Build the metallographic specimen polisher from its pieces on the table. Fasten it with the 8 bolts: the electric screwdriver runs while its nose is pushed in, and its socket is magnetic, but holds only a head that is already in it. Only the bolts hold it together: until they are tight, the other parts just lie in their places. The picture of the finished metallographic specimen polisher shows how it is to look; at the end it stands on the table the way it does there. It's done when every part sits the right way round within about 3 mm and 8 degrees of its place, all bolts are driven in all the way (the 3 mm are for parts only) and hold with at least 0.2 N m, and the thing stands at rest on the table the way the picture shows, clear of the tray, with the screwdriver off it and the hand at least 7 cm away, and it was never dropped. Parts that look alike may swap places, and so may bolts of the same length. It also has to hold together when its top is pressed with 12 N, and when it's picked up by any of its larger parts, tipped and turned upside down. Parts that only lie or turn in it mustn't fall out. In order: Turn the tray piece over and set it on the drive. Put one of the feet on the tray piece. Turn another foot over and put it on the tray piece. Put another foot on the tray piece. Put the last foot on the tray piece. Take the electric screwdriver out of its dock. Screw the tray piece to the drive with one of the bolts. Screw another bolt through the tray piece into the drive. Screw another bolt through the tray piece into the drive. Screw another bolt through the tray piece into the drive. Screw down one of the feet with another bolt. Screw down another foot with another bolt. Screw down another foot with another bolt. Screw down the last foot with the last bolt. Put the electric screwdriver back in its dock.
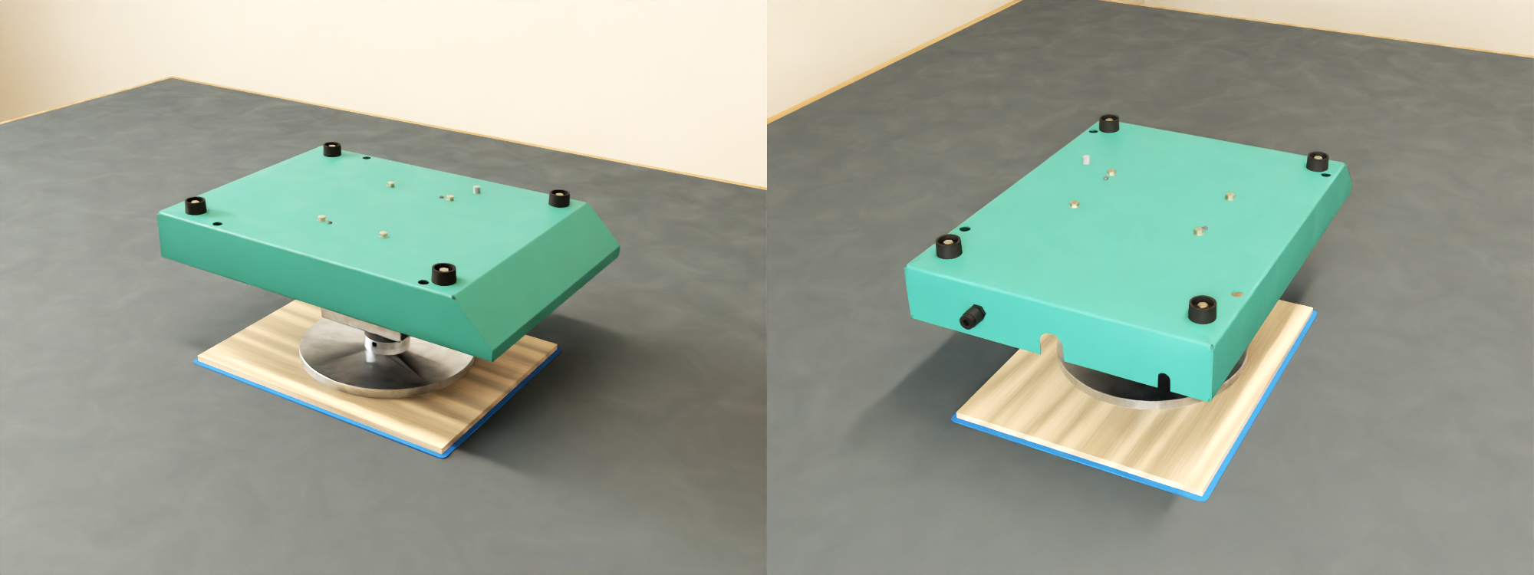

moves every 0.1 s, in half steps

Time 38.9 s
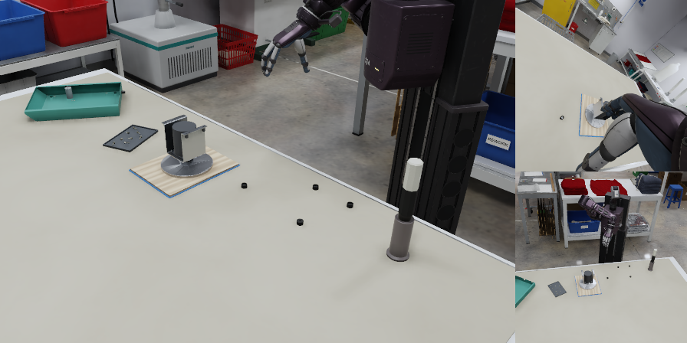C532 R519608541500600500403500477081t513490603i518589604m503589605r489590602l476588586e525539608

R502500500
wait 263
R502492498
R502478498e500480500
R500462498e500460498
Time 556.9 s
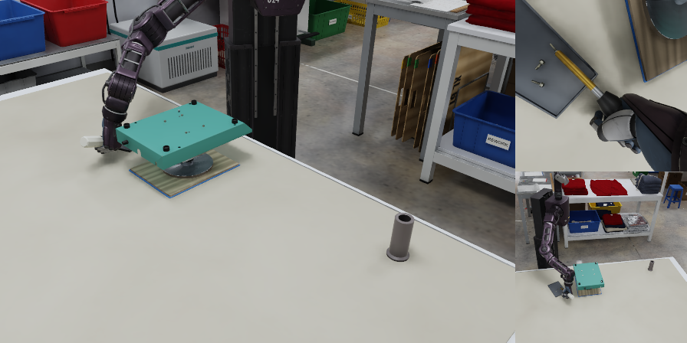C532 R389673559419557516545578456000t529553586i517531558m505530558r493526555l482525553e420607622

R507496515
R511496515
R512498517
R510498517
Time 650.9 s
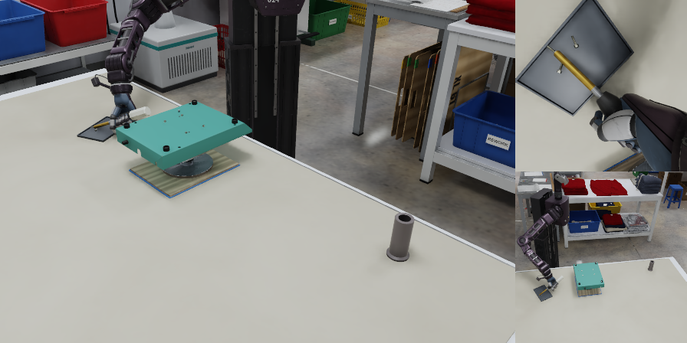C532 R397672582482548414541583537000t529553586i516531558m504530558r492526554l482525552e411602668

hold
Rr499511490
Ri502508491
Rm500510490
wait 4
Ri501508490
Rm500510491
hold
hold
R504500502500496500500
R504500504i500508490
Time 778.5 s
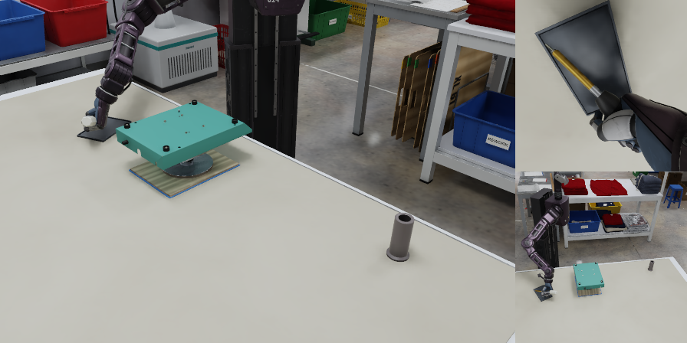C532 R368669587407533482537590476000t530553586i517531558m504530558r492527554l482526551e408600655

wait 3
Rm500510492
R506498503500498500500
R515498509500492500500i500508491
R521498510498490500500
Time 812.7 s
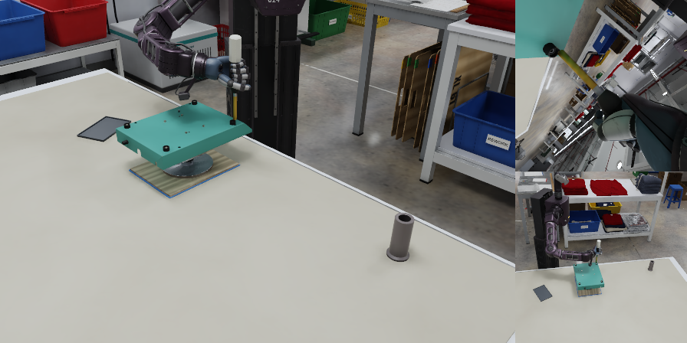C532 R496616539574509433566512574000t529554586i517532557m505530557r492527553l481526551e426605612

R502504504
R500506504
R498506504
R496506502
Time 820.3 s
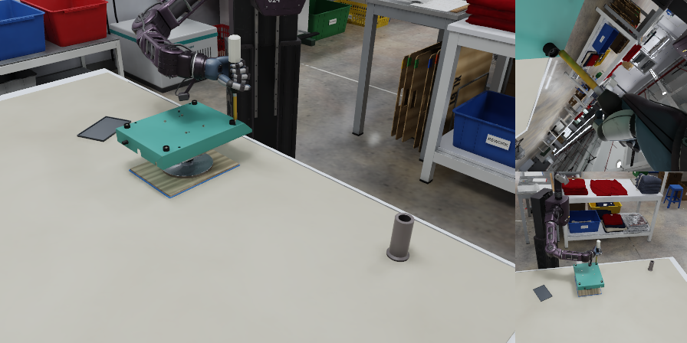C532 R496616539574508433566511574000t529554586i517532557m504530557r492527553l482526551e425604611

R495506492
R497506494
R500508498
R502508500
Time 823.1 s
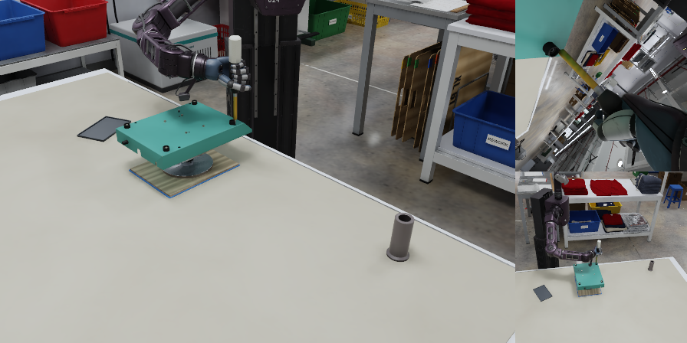C532 R496616538574509433566510574000t529554586i517532557m505530557r492527553l482526551e425604611

R498506502
R496506500
R494506499i501506490
R493506495l500508489
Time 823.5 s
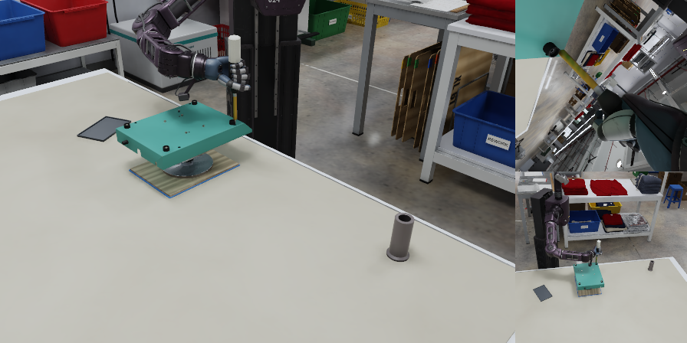C532 R496616539574508433566511574000t529554586i517532557m505530557r492527553l482526551e425604611

R495506492
R499508492
R503508492
R506506495i500506490
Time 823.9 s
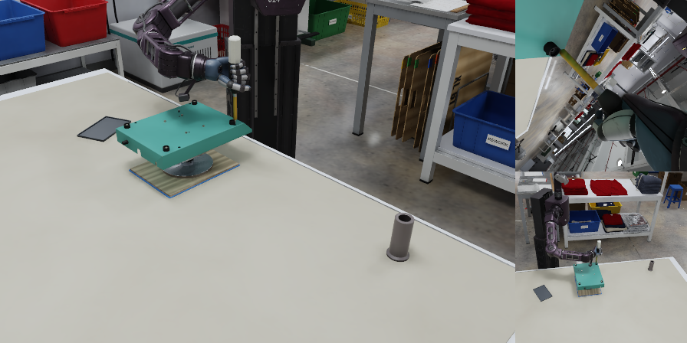C532 R496617538574509433566510574000t529554586i517532557m505530557r492527553l482526551e425604611

R506506499l499508490
R502506500
R498506498
R496506498
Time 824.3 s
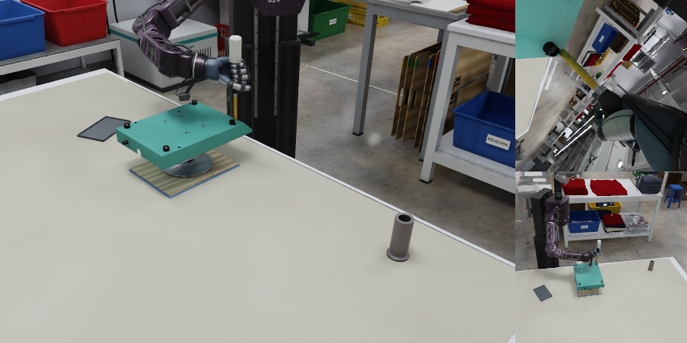C532 R496616538574509433566511574000t529554586i517532557m505530557r492527553l481526551e425603611

hold
Rr499510492
hold
hold
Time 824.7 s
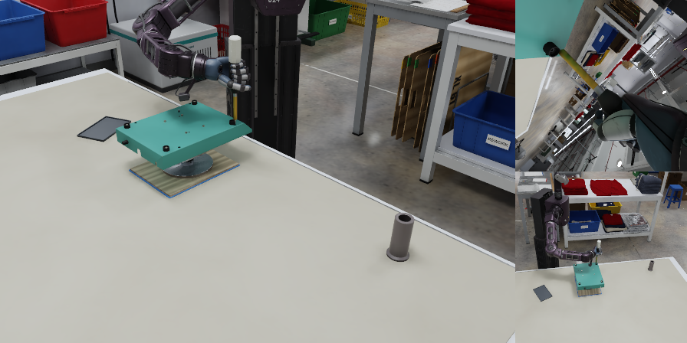C532 R496616538574509433566511574000t529554586i517532557m505530557r492527553l481526551e425604611

hold
hold
hold
hold
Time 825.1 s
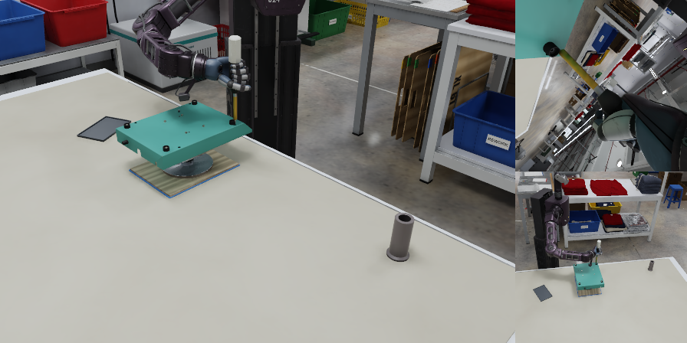C532 R496616538574509433566511574000t529554586i517532557m505530557r492527553l481526551e425604611

R498506496l500508489
hold
R497506494
hold
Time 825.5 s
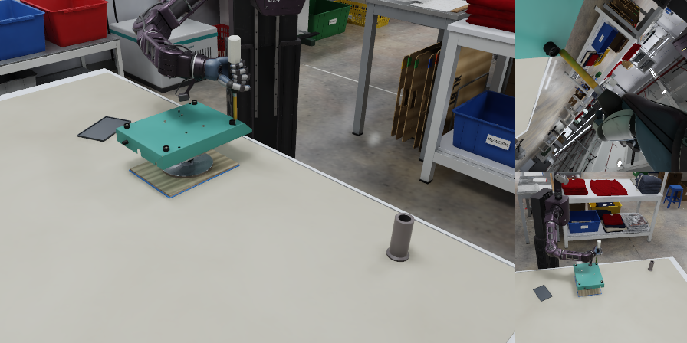C532 R496616538574509433566510574000t529554586i517532557m505530557r492527553l481526551e425604611

R496506496
R495506494
R497506494i500506490
R499506494
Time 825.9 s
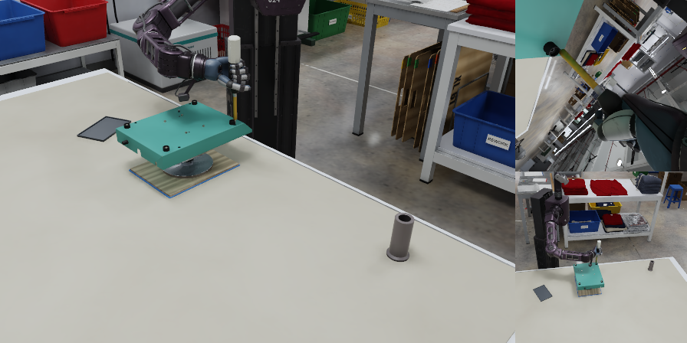C532 R496616538574509433566510574000t529554586i517532557m505530557r492527553l481526551e425604611

R501506494
R502506496m499510494
R502506498
R500506500
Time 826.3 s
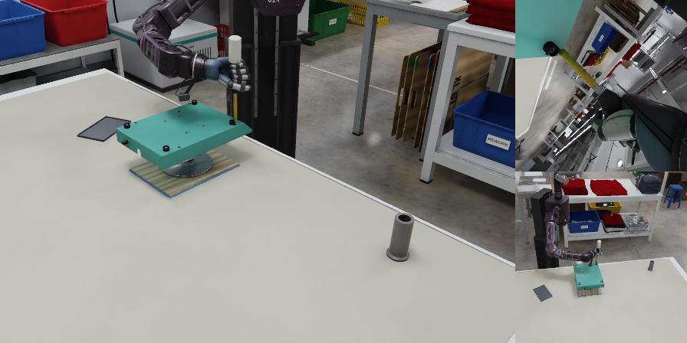C532 R496616538574509433566510574000t529554586i517532557m504530557r492527553l481526551e425604611

R498506500m500510494
R494506499l501508490
R494506497r498511493
R493506495
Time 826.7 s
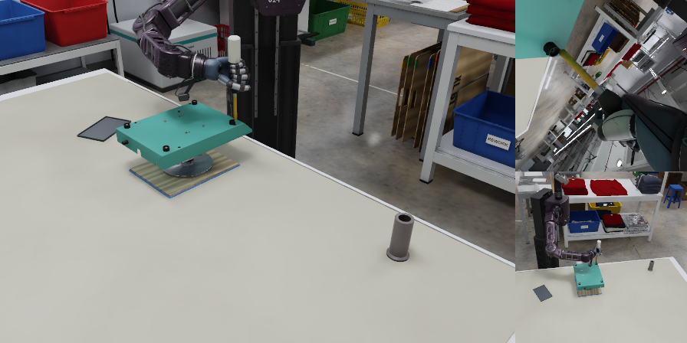C532 R496616538574509433566510574000t529554586i517532557m505530557r492527553l482526551e425604611

R495508492
R499506490l500508490
R503506492
R504506496
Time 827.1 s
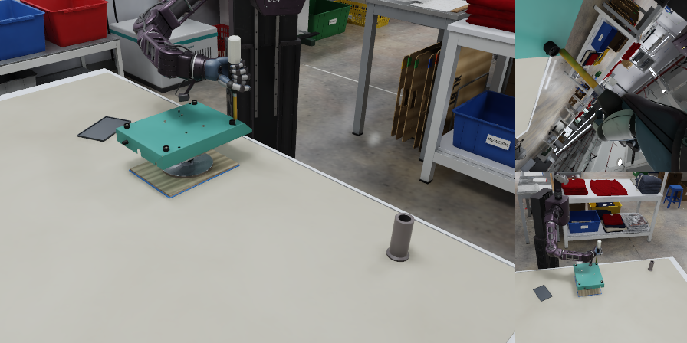C532 R496616538574509433566509574000t529554586i517532557m505531557r492527553l482526551e426604610

R504506500
R502506502
R498506502m500510493
R494506501
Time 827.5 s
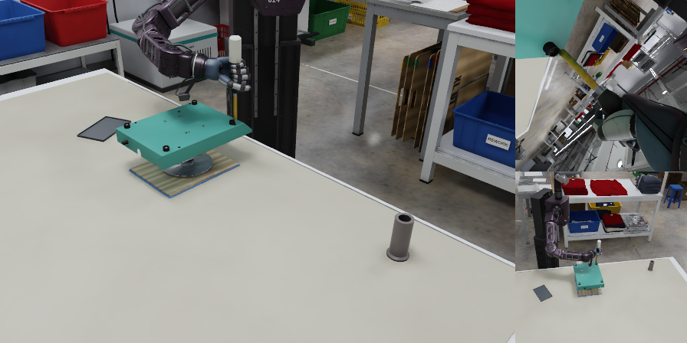C532 R496616538574509433566511574000t529554586i517532557m505531557r492527553l482526551e425604611

R492506499r499510492
R496506496l499507490
R499506494
hold
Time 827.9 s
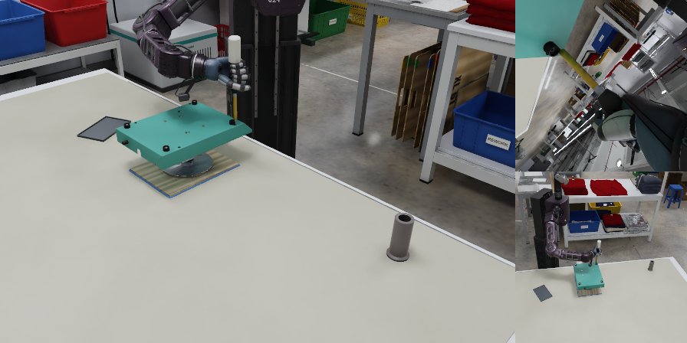C532 R496616538574509433566510574000t529554586i517532557m505531557r492527553l481526551e425604611

hold
hold
hold
Re500496498
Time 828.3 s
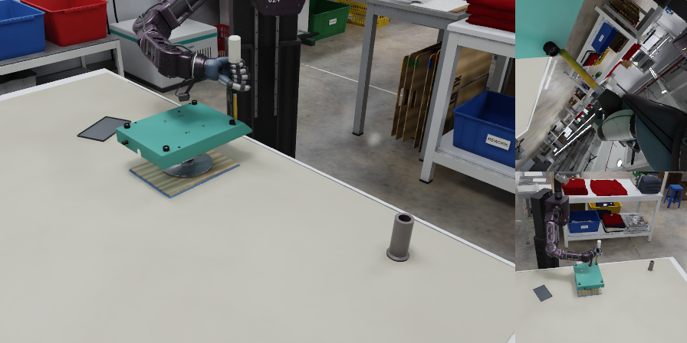C532 R496616538574509433566510574000t529554586i517532557m505531557r492527553l481526551e425604611

Rl500508489
Rm499509493
hold
hold
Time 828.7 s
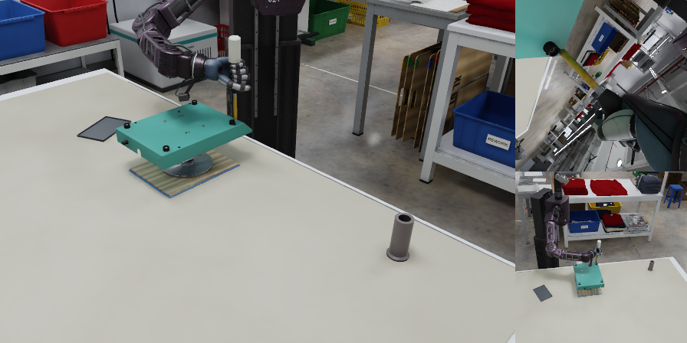C532 R496616538574509433566510574000t529554586i517532557m504530557r492527553l481526551e425603611

hold
R497506494
hold
R499506492l500508489
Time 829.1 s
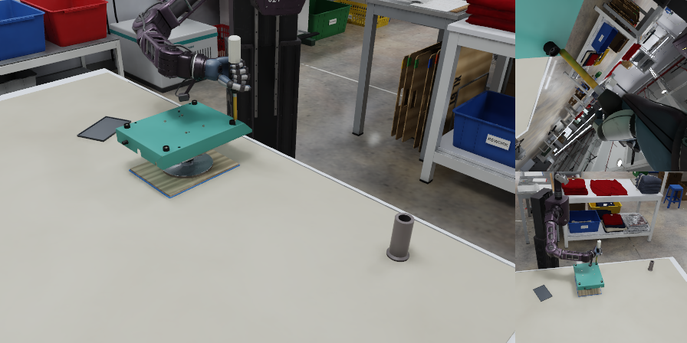C532 R496616538574509433566510574000t529554586i517532557m504530557r492527553l481526551e425603611

hold
R499506494
R502506496
R500506498
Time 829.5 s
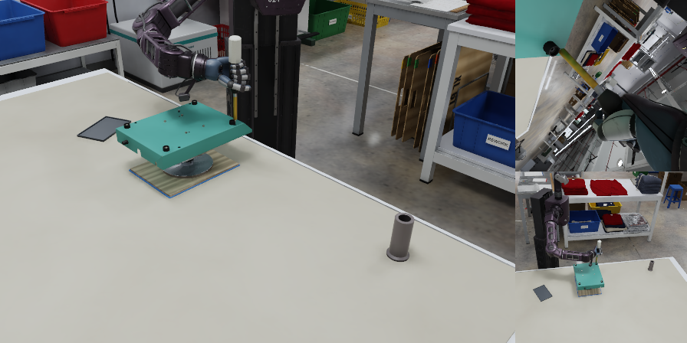C532 R496616538574510433566510574000t529554586i517532557m504530556r492527553l481526551e425603610

R498506498i500506489
R496506498
R494506497r499511493
R493506495l501508490
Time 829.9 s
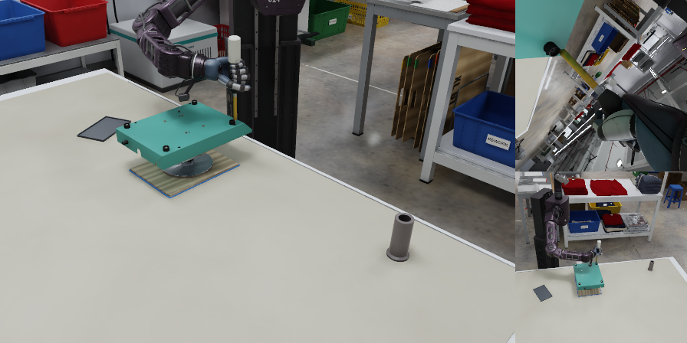C532 R496616538574509433566510574000t529554586i517532556m504530556r492527553l482526551e425603611

R495506490
R499506490
R501506492m500510494
R503506494
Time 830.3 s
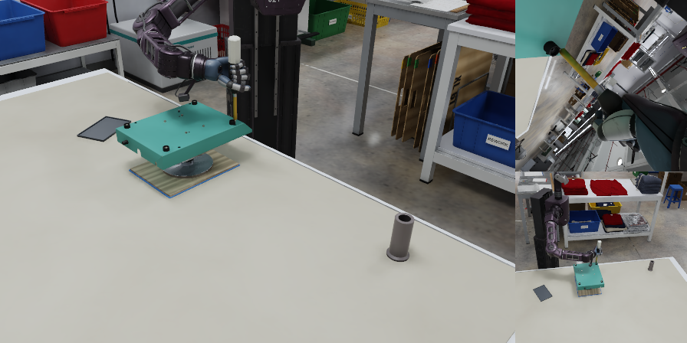C532 R496616538574509433566509574000t529554586i517532556m505530557r493527553l482526551e425603610

R504506496
R502506500l500508490
R500506502
R494506501
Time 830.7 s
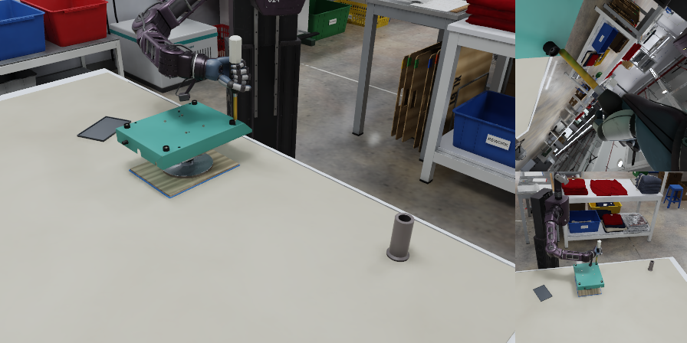C532 R496617538574509433566511574000t529554586i517532556m505530557r493527553l482526551e425603611

R492506499
R491506495
R493506491l499508490
R497506488r498510492
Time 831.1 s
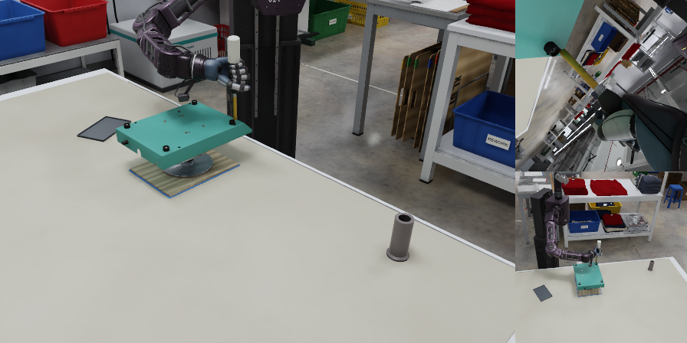C532 R496616538574509433566509574000t529554586i517532556m505531557r493527553l482526551e425603611

R501506488
R499506494m500509493
R500506498i501506490
hold
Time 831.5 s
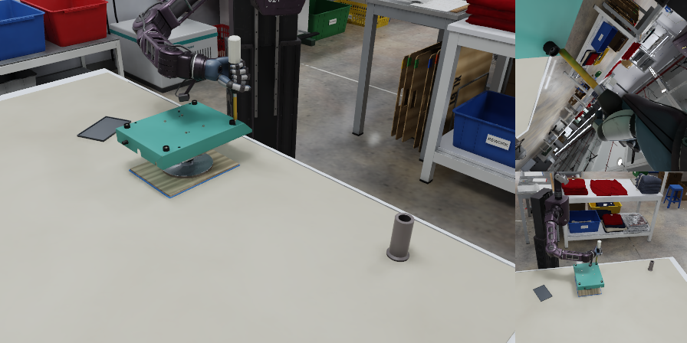C532 R496616538574509433566509574000t529554586i517532556m505530557r492527553l481526551e425603610

hold
hold
Ri500506490
hold
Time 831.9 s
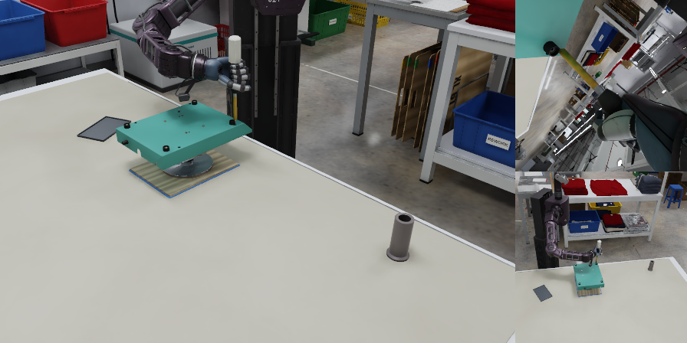C532 R496616538574509433566510574000t529554586i517532556m505530557r492527553l481526551e425603610

hold
hold
hold
hold
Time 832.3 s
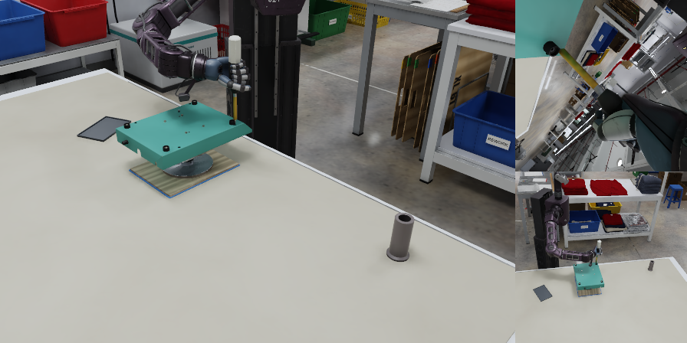C532 R496616538574509433566510574000t529554586i517532556m505530557r492527553l481526551e425603610

R497506494
Rl500508489
hold
R499506494m499510493
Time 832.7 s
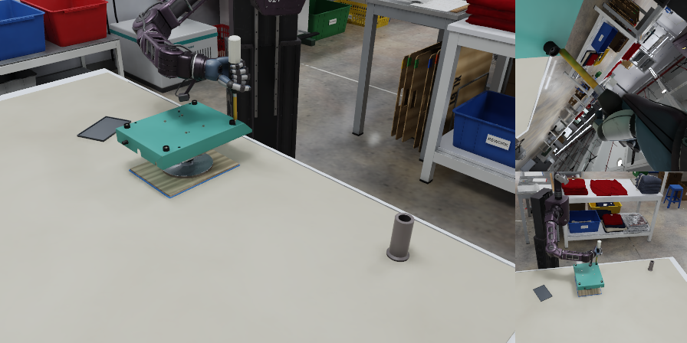C532 R496616538574509433566510574000t529554586i517532556m505530557r492527553l481526551e425603610

R500506496
R498506496
R495506494
R495506492r499511493
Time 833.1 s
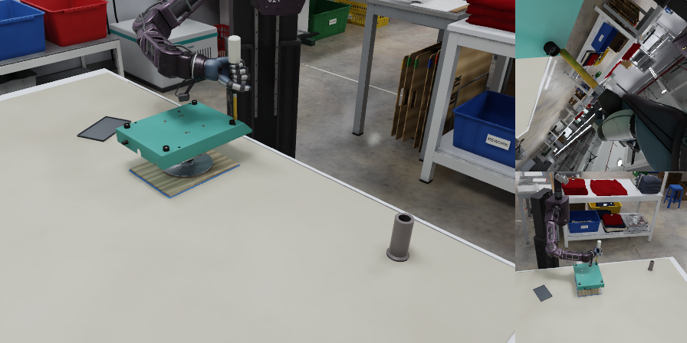C532 R496616538574509433566510574000t529554586i517532556m504530556r492527553l482526551e425603610

hold
R497506490
R501506490
R503506494
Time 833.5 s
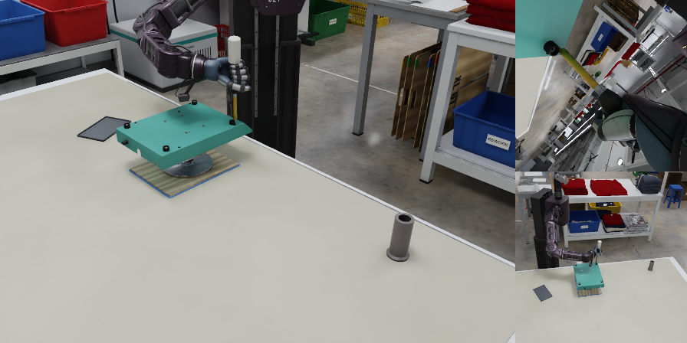C532 R496616537574510433566509574000t529554586i517532556m504530556r492527553l482526551e426603610

R504506496
R502506498
R498506500i500506490
R494506501l500508490
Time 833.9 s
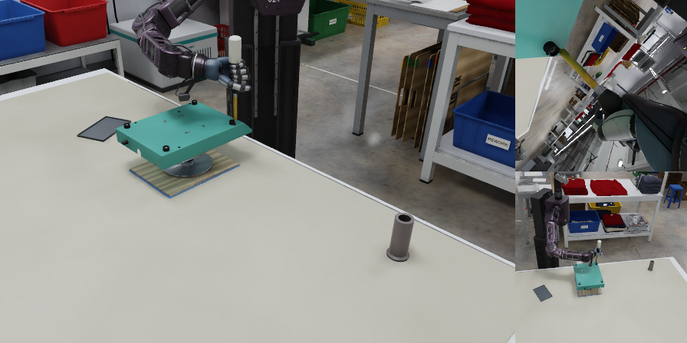C532 R496616538574509433566510574000t529554586i517532556m504530557r492527553l482526551e425603610

R494506497
R493506493
R495506488
R497506486
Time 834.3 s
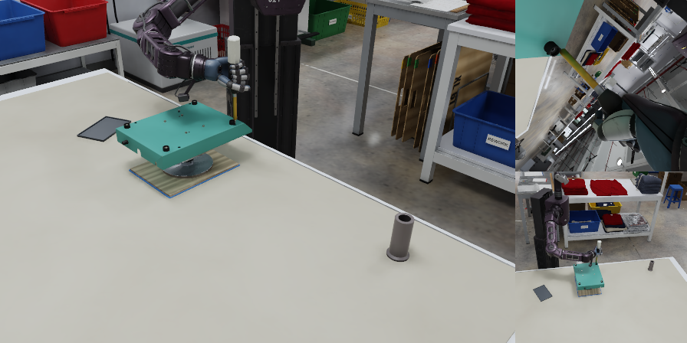C532 R496616537574509433566509574000t529554586i517532557m504530557r492527553l482526551e425603610

R501506488
R505506491
R506506495m500510494
R504506500
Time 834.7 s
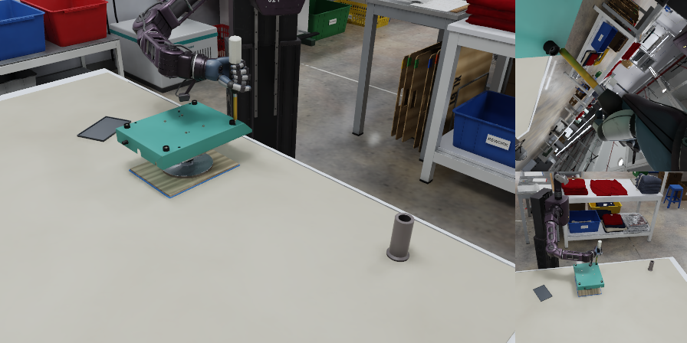C532 R496617537574510433566509574000t529554586i517532556m505531557r492527553l482526551e426603610

R500506500
R496506496r498510492
R495506494
hold
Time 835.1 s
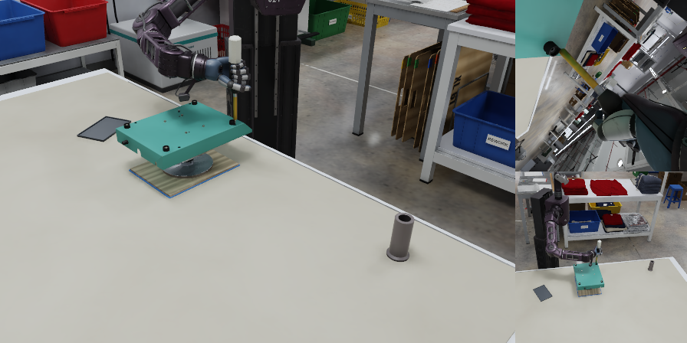C532 R496616538574510433566510574000t529554586i517532557m505531557r492527553l482526551e425603610

Rr499510492
hold
Rm500509493
hold
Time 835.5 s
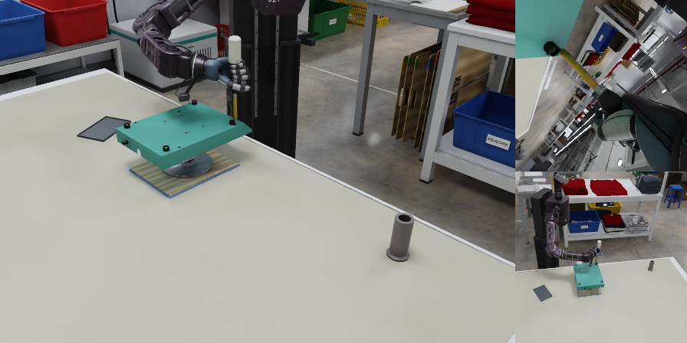C532 R496616538574509433566510574000t529554586i517532557m505530557r492527553l482526551e425603610

hold
hold
hold
hold
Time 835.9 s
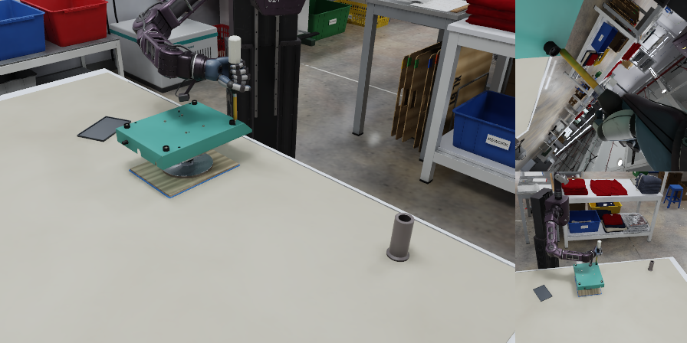C532 R496616538574509433566510574000t529554586i517532557m505530557r492527553l482526551e425603610

hold
hold
hold
hold
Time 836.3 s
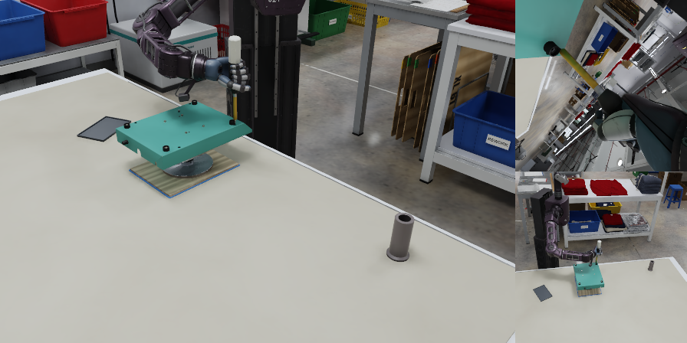C532 R496616538574509433566510574000t529554586i517532557m505530557r492527553l482526551e425603610

hold
hold
Rl500508489
hold
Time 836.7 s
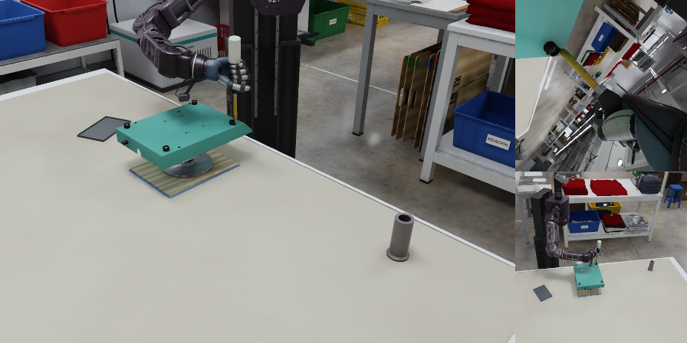C532 R496616538574509433566510574000t529554586i517532556m505530557r492527553l482526551e425603610

hold
hold
Rm499510493
hold
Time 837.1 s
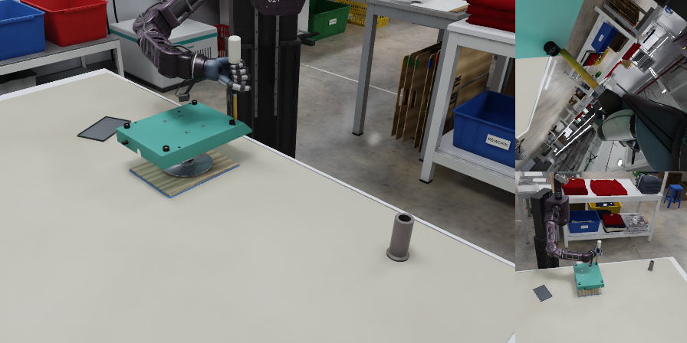C532 R496616538574509433566510574000t529554586i517532556m505530557r492527553l482526551e425603610

hold
hold
hold
hold
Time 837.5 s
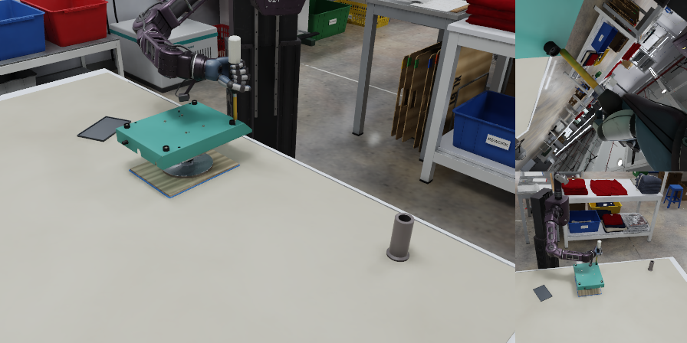C532 R496616538574509433566510574000t529554586i517532556m504530557r492527553l482526551e425603610

hold
hold
hold
hold
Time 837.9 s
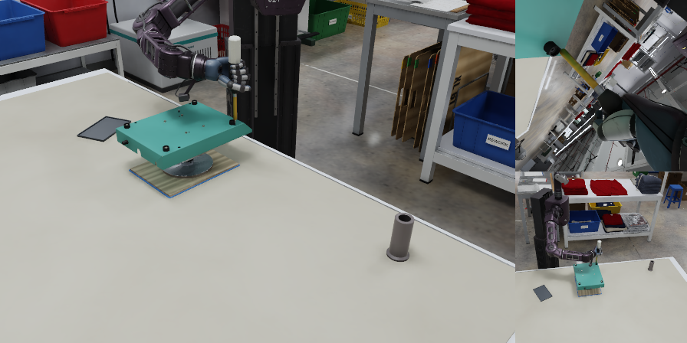C532 R496616538574509433566510574000t529554586i517532556m504530557r492527553l482526551e425603610

hold
hold
hold
hold
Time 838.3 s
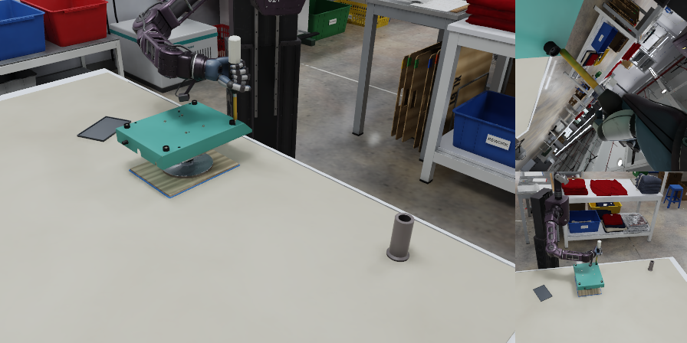C532 R496616538574509433566510574000t529554586i517532556m504530557r492527553l482526551e425603610

hold
hold
Rm500510493
hold
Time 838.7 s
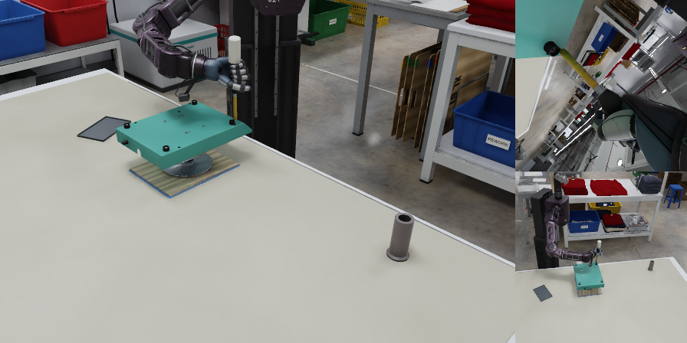C532 R496616538574509433566510574000t529554586i517532556m505530557r492527553l482526551e425603610

hold
hold
hold
Rl500508490
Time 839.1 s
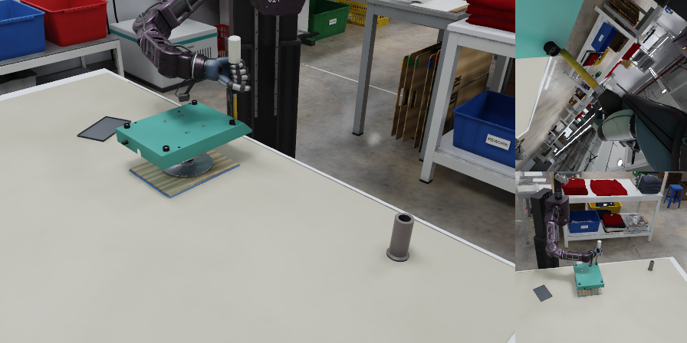C532 R496616538574509433566510574000t529554586i517532556m505530557r492527553l482526551e425603610

hold
hold
hold
hold
